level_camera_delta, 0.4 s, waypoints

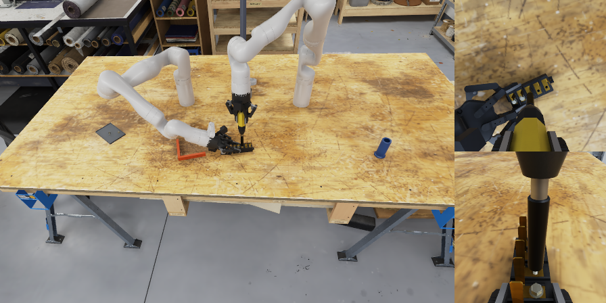R -13 941 917, 87 48 8, 9 -1 -100, 36. L 20 761 914, 0 100 0, 94 0 -34, 31. Camera 965, -4 73 69, 100 5 0

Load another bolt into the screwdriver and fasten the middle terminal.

R500503501501500500464 L500506500500500500490
